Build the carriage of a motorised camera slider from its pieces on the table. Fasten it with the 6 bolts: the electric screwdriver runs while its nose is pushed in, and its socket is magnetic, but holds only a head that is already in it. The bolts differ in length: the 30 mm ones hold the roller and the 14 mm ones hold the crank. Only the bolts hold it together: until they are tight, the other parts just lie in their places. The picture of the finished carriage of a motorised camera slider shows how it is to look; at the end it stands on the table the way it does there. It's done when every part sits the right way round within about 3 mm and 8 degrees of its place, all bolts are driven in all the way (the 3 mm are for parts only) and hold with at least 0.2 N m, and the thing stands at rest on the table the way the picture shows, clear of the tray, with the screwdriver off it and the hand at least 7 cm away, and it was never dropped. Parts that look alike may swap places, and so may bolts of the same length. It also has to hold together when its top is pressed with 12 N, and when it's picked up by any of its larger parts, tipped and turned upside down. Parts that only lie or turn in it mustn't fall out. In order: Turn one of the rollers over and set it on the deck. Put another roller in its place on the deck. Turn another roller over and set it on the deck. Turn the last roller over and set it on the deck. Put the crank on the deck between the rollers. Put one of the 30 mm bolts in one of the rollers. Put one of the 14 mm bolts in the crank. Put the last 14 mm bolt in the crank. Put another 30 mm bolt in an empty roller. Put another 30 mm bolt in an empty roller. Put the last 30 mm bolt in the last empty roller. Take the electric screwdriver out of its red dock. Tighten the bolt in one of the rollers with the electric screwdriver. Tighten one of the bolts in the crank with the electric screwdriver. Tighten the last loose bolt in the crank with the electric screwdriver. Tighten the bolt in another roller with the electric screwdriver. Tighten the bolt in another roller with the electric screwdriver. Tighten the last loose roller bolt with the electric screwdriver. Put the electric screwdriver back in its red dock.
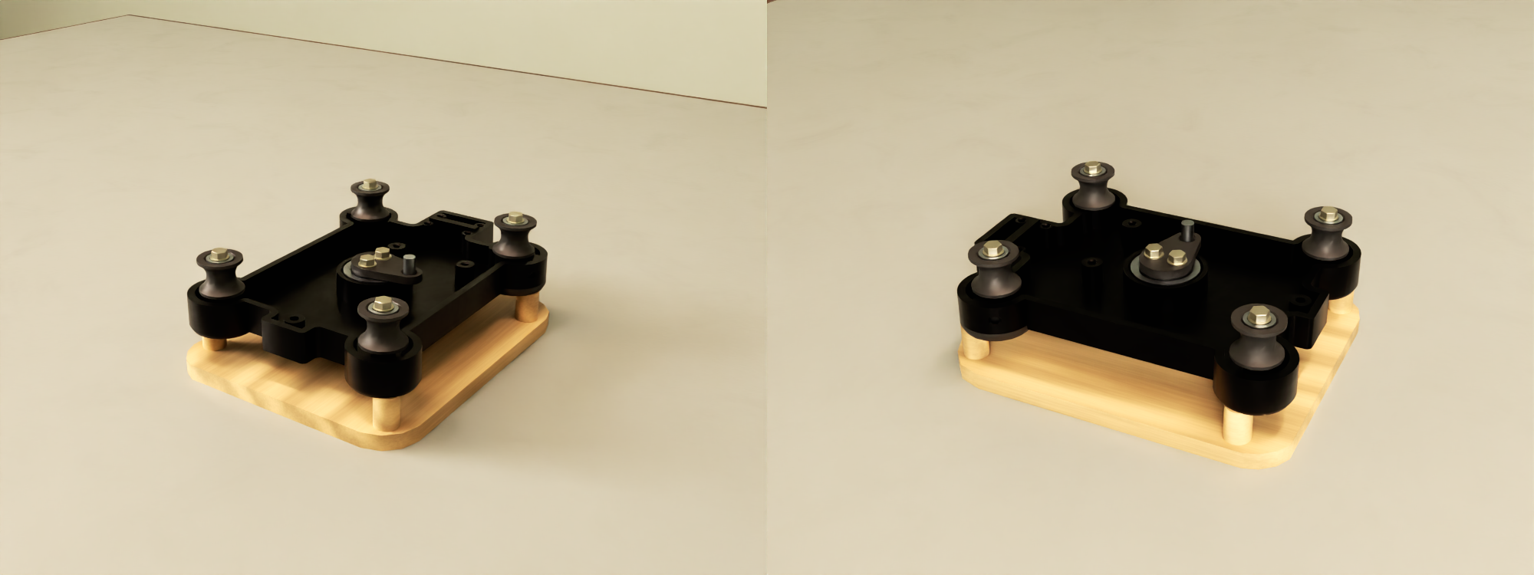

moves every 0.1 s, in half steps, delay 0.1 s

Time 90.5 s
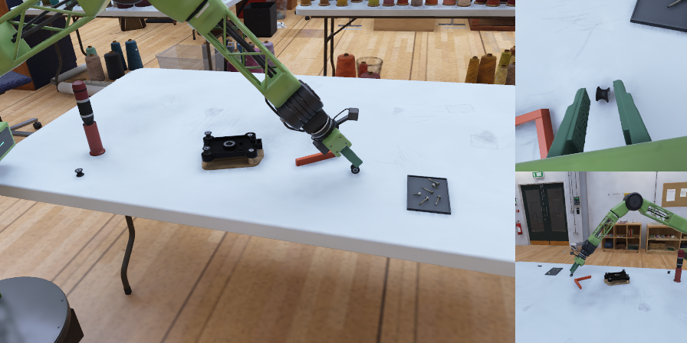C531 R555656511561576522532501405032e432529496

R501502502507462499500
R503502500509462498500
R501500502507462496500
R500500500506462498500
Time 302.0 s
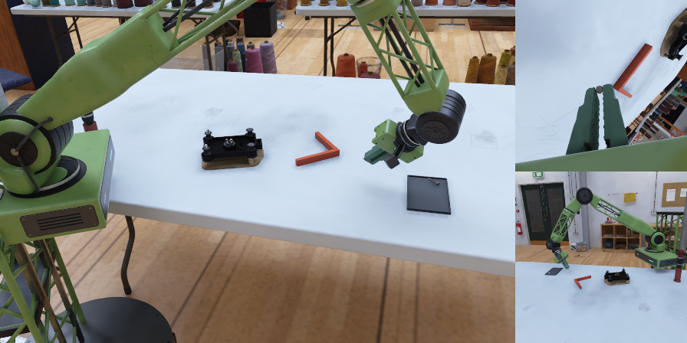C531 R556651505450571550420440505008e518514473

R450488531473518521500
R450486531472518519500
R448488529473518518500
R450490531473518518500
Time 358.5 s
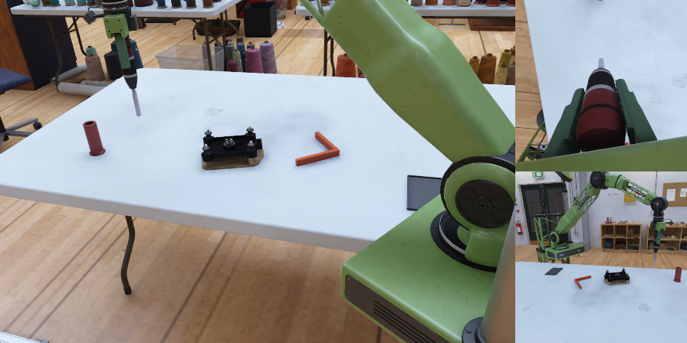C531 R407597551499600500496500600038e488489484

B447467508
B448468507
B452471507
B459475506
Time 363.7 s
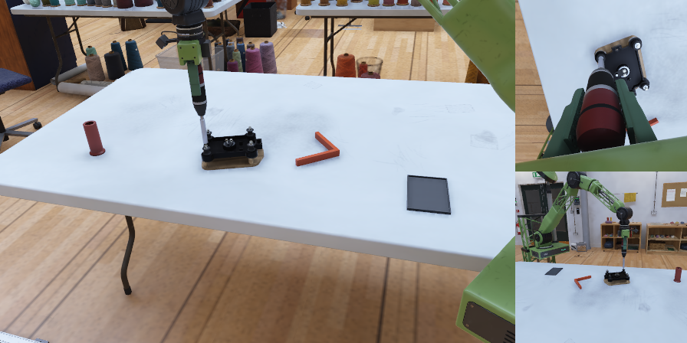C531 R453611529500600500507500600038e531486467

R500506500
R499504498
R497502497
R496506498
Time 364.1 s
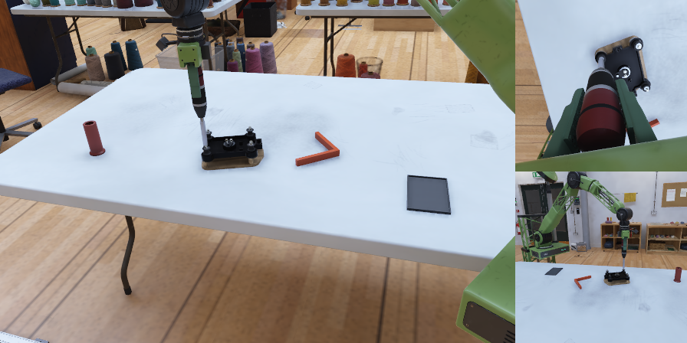C531 R453612529500600500507500600038e530487467

R494508500
R494508500
R497510500
R499512498
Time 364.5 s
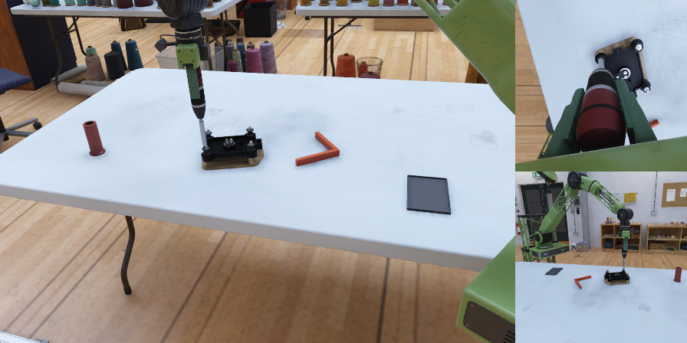C531 R452612529500600501507499600038e529488467

R500514500
hold
hold
hold
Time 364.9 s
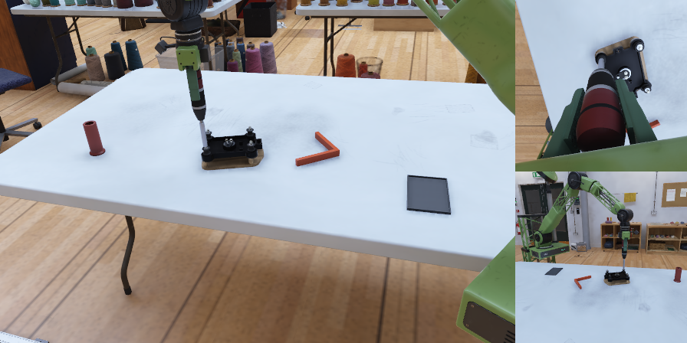C531 R452613529500600501507499600038e529488468

hold
hold
hold
hold
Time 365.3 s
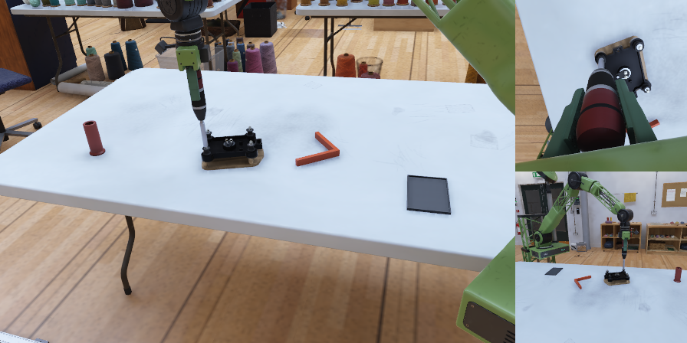C531 R452613529501600501507499600038e529488468

hold
hold
R498508501
hold
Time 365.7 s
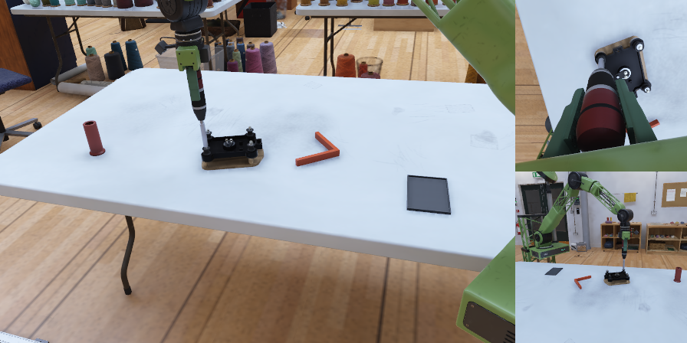C531 R452613529501600501507499600038e529488468

hold
R497506500
hold
hold
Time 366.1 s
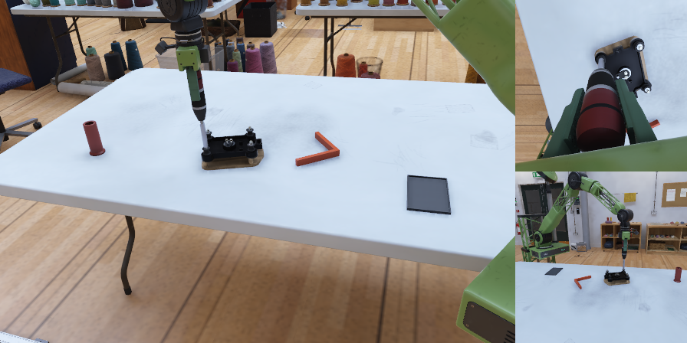C531 R452614529501600500507500600038e529489468

hold
hold
hold
R497508500
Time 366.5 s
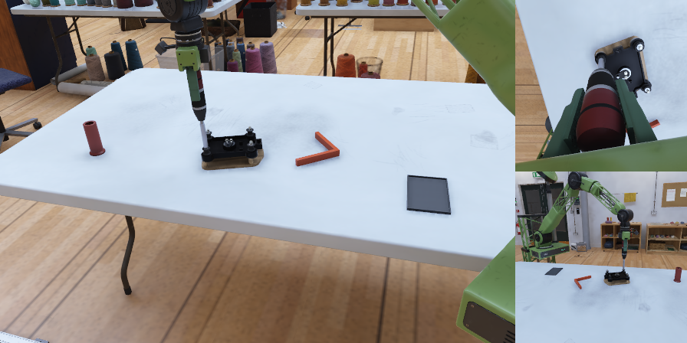C531 R452614529501600500507500600038e529489468

hold
hold
R500506500
hold
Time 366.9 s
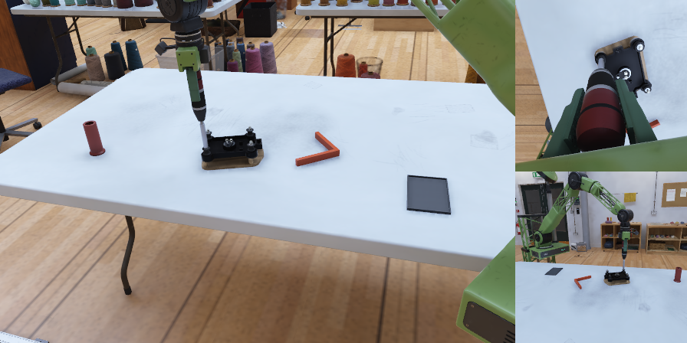C531 R452614529501600500507499600038e529489468

R497506500
hold
hold
hold
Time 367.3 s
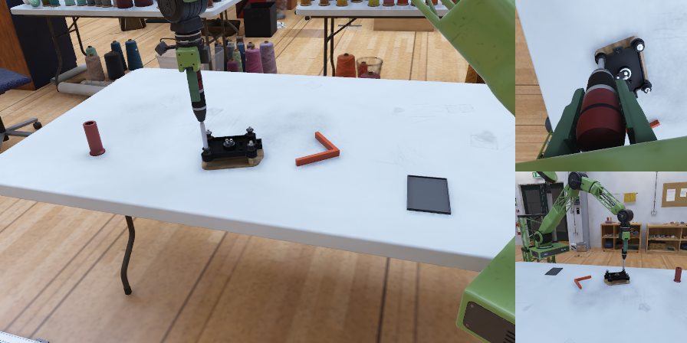C531 R452614529501600500507500600038e529489468

R498508501
hold
hold
R497506500
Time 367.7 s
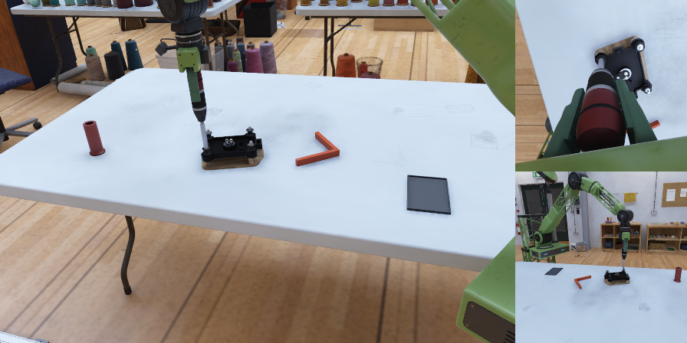C531 R452614529501600500507500600038e529489468

hold
hold
R499508498
hold
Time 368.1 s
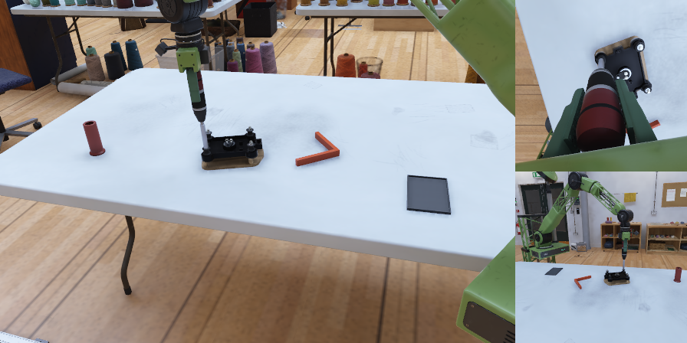C531 R452614529501600500507500600038e528489468

hold
hold
hold
hold
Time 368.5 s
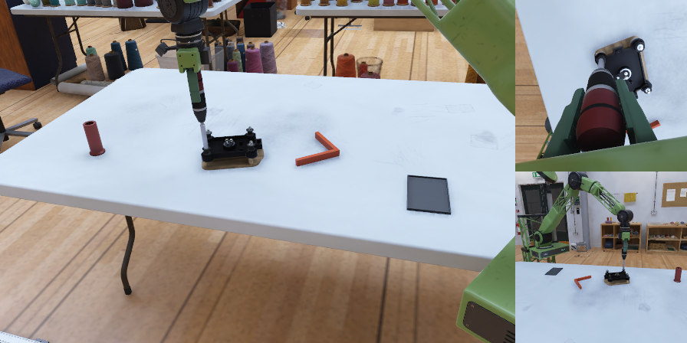C531 R452614529501600501507499600038e529489468

R497508500
hold
hold
hold
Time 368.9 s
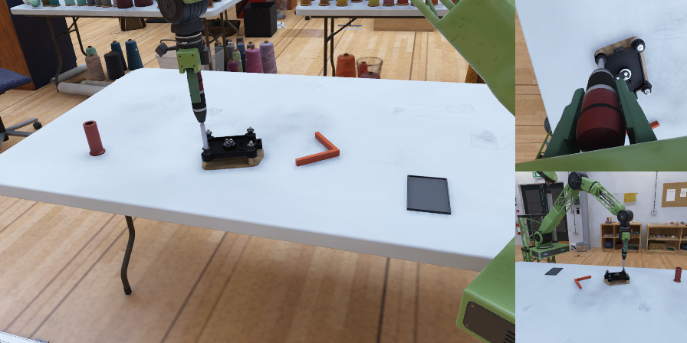C531 R452615529501600501506499600038e528489468

R497508500
hold
hold
R500508500
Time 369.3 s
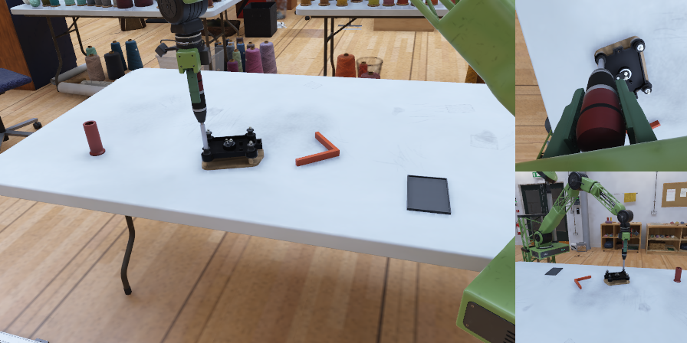C531 R452615529501600501507499600038e528489468

hold
hold
R497508500
hold
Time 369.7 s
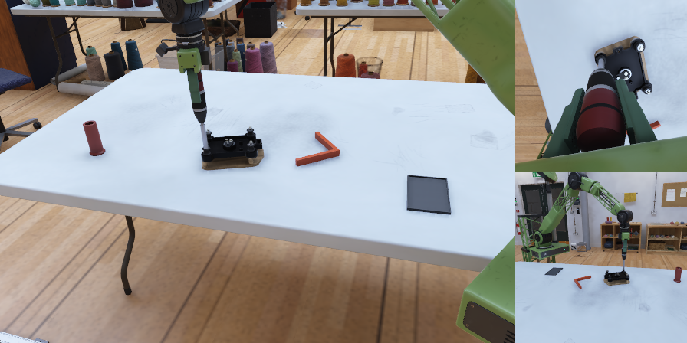C531 R452615529500600500507499600038e529489468

hold
hold
hold
R499496498
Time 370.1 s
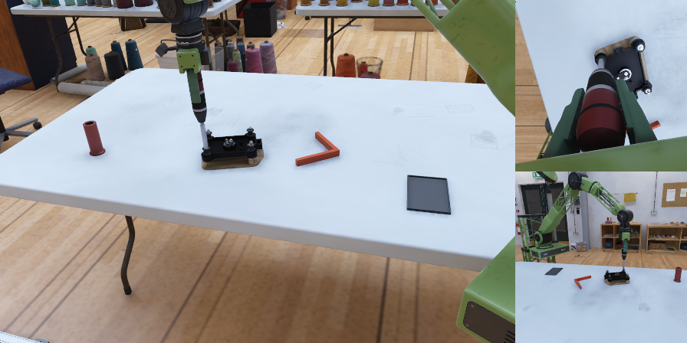C531 R452615529500600501507499600038e528489468

R499470498
R499456498
R499464498
R500486500
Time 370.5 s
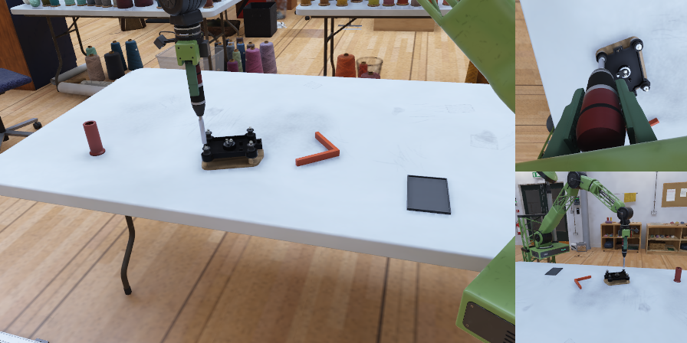C531 R452609529500600500507500600038e530487467

hold
hold
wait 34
R503496503
R507490508
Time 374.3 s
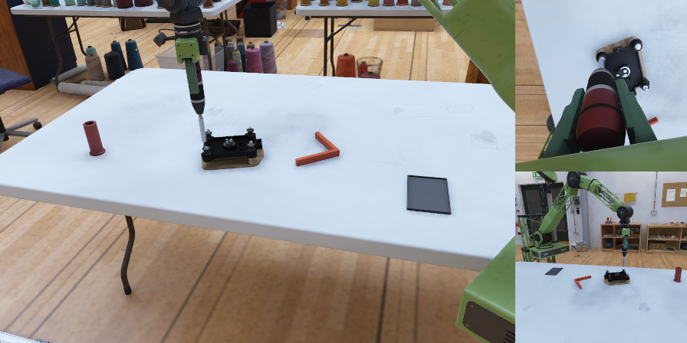C531 R452608529500600500507500600038e531486467

R514486517
R528490532501500502500
R539498545
R545504551
